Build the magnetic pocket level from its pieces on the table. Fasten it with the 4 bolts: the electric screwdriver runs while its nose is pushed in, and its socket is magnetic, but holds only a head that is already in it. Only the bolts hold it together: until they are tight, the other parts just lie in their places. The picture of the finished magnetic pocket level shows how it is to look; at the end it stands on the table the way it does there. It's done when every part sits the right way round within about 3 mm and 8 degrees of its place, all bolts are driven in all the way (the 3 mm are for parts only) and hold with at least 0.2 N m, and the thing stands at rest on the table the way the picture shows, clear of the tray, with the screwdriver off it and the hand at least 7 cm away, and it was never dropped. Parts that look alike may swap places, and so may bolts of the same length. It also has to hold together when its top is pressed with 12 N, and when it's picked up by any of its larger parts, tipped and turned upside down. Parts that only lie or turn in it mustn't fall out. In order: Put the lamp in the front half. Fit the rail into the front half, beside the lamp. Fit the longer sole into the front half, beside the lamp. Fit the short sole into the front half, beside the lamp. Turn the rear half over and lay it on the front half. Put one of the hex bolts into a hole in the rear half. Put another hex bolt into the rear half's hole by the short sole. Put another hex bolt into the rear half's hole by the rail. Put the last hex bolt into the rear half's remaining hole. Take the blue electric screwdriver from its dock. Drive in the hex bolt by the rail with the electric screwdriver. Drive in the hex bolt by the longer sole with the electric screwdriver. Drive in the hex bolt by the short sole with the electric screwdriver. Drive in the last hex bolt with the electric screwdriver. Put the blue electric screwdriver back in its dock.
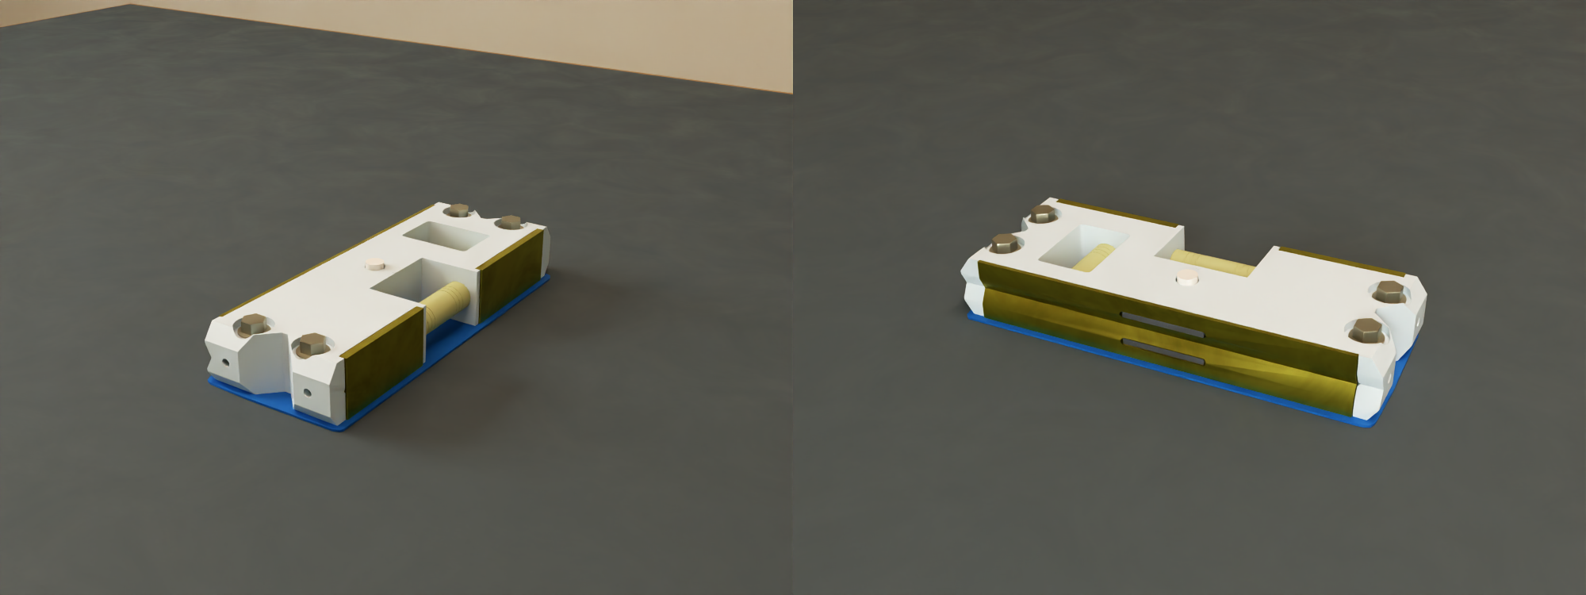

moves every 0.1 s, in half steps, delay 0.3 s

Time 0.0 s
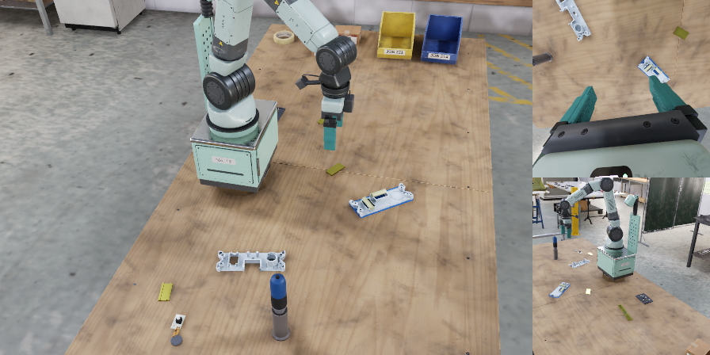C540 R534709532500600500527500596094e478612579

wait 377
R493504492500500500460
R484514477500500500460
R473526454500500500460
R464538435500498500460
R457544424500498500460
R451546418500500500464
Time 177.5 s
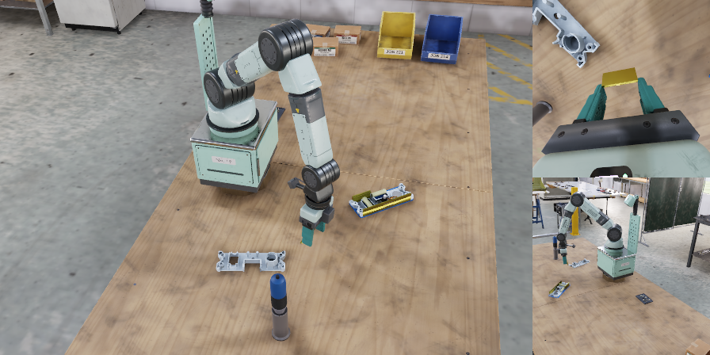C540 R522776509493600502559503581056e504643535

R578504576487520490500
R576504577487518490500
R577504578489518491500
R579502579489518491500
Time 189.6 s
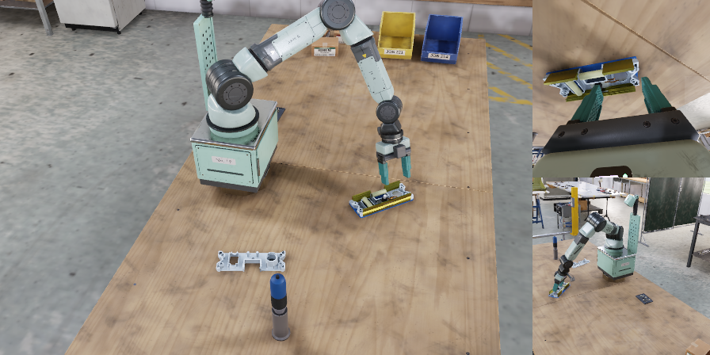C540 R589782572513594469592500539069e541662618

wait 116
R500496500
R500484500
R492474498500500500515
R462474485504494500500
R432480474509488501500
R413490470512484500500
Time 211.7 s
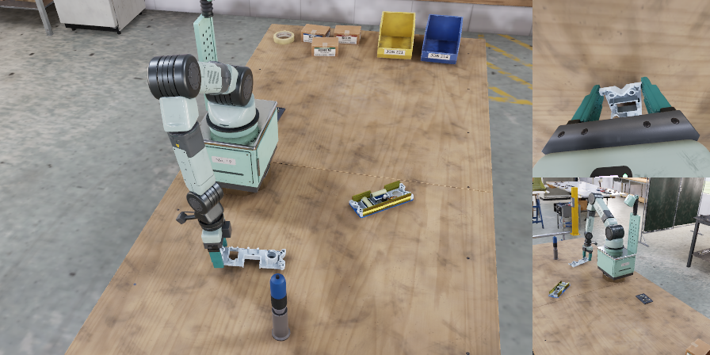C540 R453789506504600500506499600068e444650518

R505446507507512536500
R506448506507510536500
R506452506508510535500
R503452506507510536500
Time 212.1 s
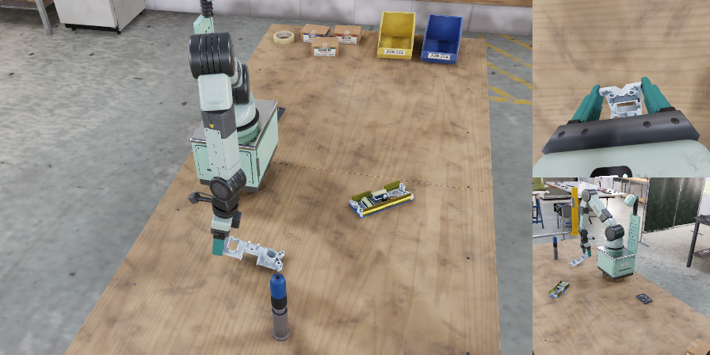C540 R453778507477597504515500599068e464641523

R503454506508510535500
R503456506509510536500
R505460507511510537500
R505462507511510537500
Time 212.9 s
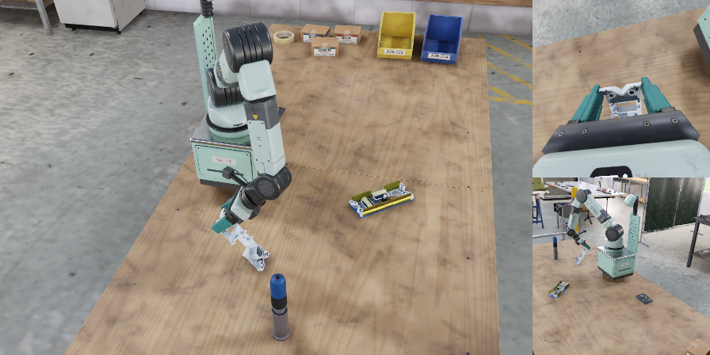C540 R456757510433571521530499595068e484640527

R504480505513510533500
R504484505515510534500
R506486506517512535500
R506490506516510532500
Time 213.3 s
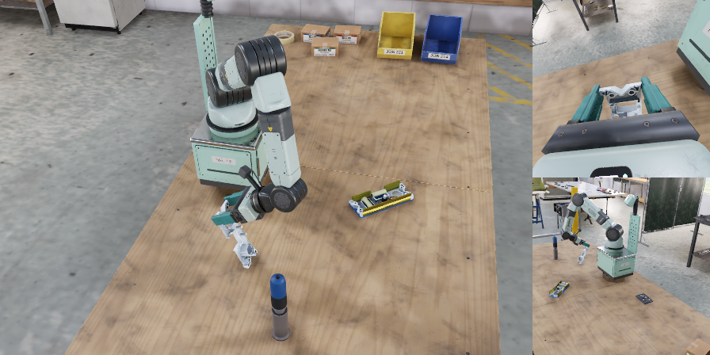C540 R457751512420549533538499592068e491648523

R503494506516510532500
R504502505516510532500
R507510504517510531500
R512516500514508524500
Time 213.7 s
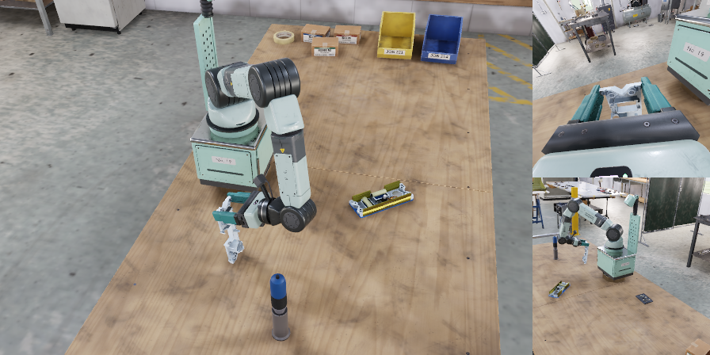C540 R458748513413520545546499589068e499663517

R517520494510506515500
R527518486498504496500
R535516479486500476500
R540520475478500466500
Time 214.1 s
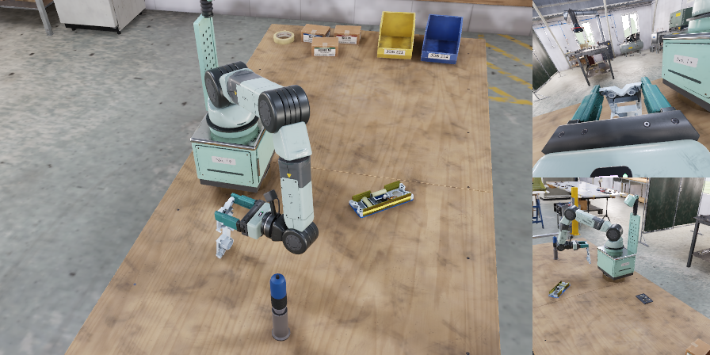C540 R460750513415497552552500585068e503678513

R542522476477500464500e484458507
R539524477478500462500
R536524477480500463500
R534526478480502463500
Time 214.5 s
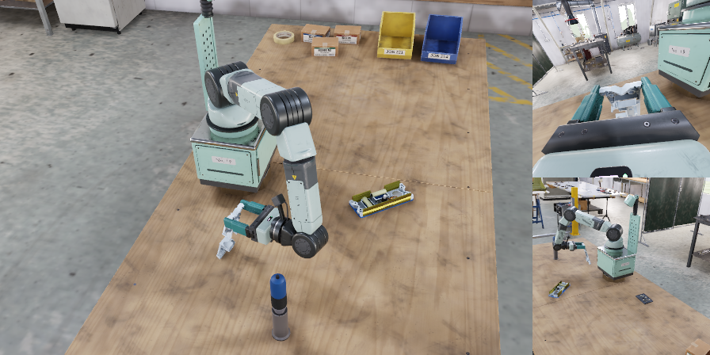C540 R468753508416514552553501585068e502672515

R533526480479502465500
R532528481479500465500
R530528485479500465500
R530528485479500465500
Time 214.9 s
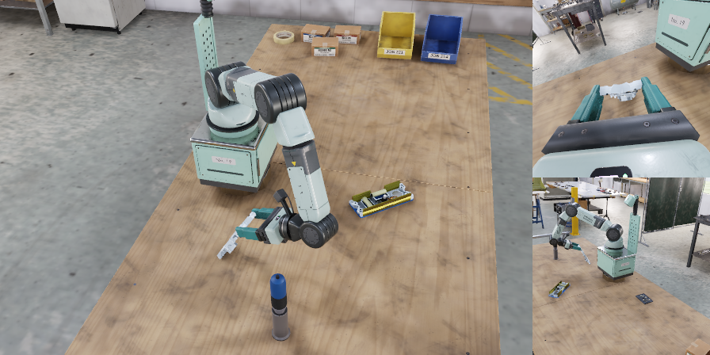C540 R476757503423542548553500585068e499664516

R527530486479500465500
R524532486480502463500
R521532487479502465500
R521532487479500465500
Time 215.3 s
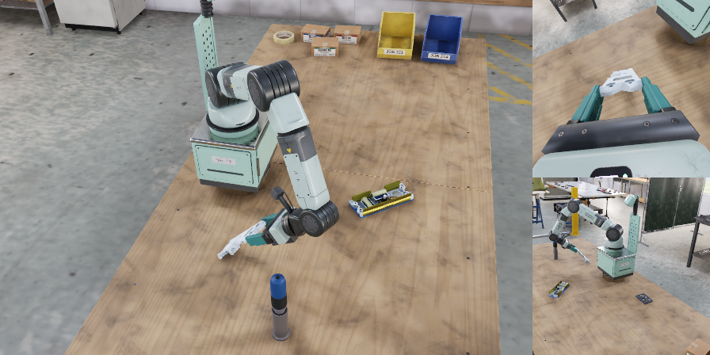C540 R481762500434563540553501585068e496659518

R524532486479500465500
R522534485479500465500
R520536486479500465500
R515534490481500466500e458488496
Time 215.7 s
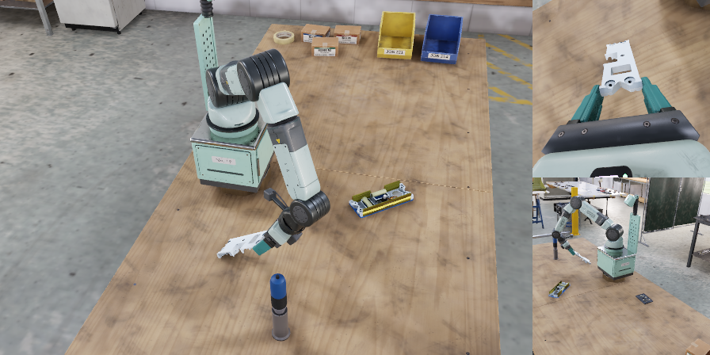C540 R486769497452583529553500585067e490653519

R515536490480500467500
R515542490482502471500
R516546493486500476500
R513548494490500485500
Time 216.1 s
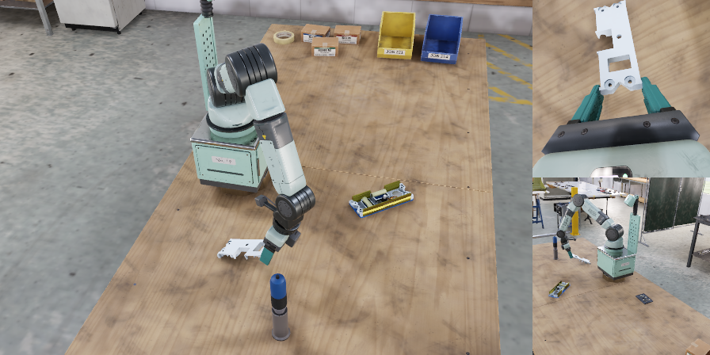C540 R491776494475595516553500585068e483649519

R508546493493500492500
R506540494
R503534495
R502526497
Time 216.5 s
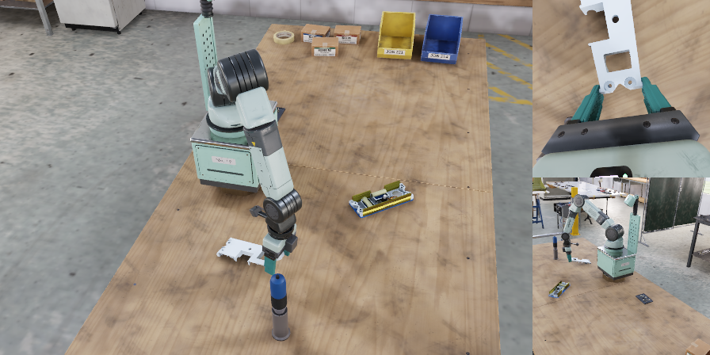C540 R494786492491599506553500585068e480653516

R503520499
hold
R500504500
hold
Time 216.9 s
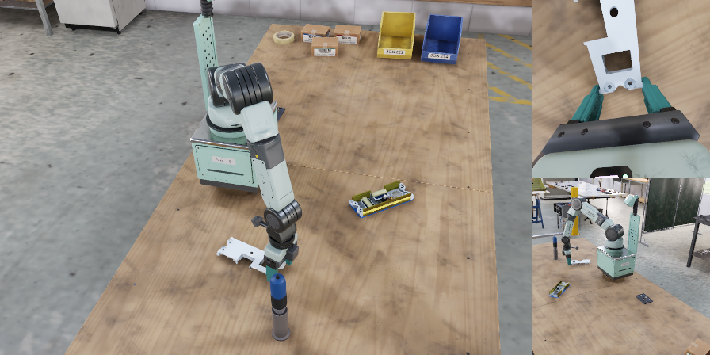C540 R495793491493600505553500585068e482659513

hold
R500500500
hold
R500502500
R500504500
R500506500
R500506500
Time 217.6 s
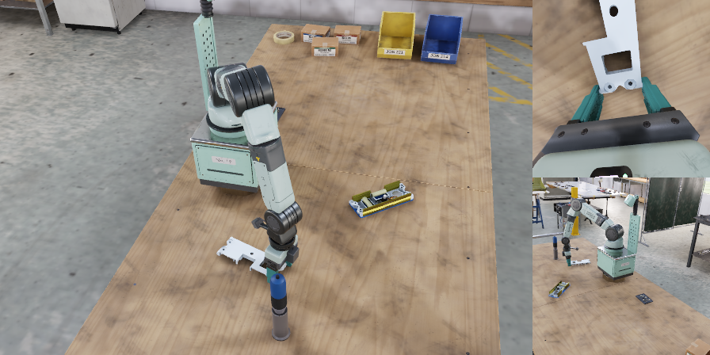C540 R495794491493600505553500585068e483660513

R501508498
R501508498
R502508501
R500500500500500500500
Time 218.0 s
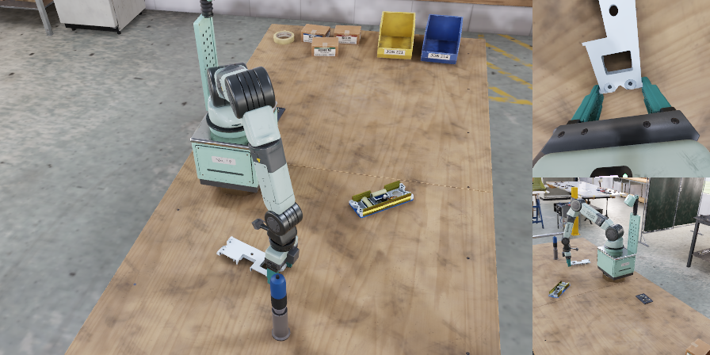C540 R495796491493600505553500585068e483661512

hold
R500500500
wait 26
R500500500500500500514
R502500501498500499508
hold
hold
hold
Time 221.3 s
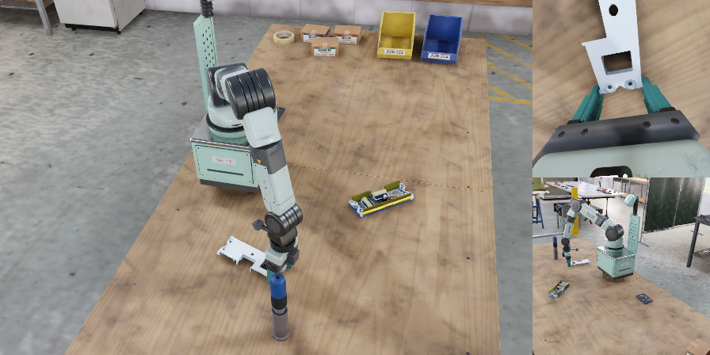C540 R495796491493600505553500585068e483661512

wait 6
R501500498501500498500
R504500498
R505500496503500499500
R507500495
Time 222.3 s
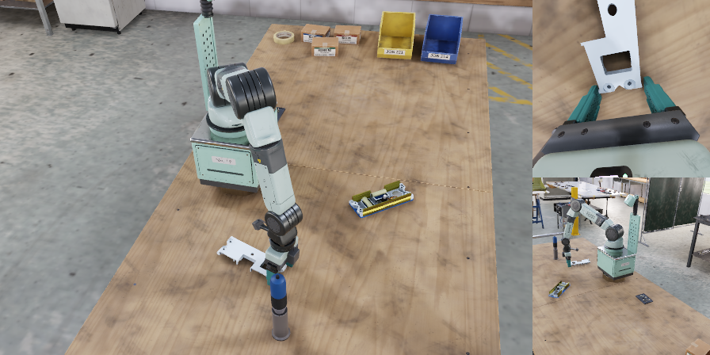C540 R495796491493600504553500585076e484661512

hold
hold
R500500500500500500460
R500500500500500500460
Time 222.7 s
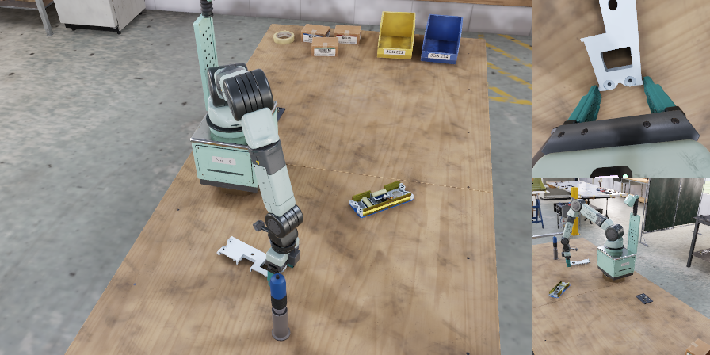C540 R496796490494600505553499585076e482662512

R500500500500500500460
R500500500500500500460
R500500500500500500490
R500500500500500500490
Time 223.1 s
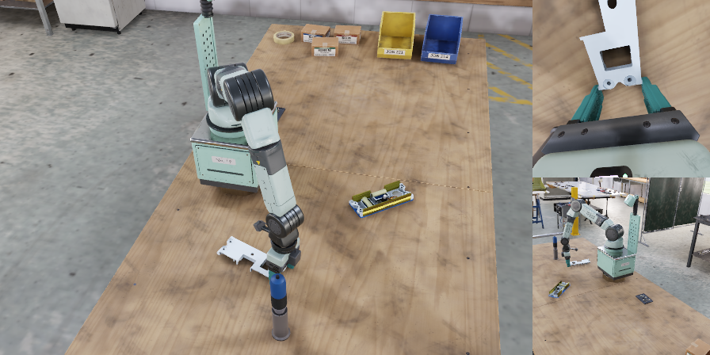C540 R496796490494600505553499585068e482662512

R500500500500500500490
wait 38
R500494500
R502482501
R502466504
R503450506
R507452511502508501500
R516464516502518501500
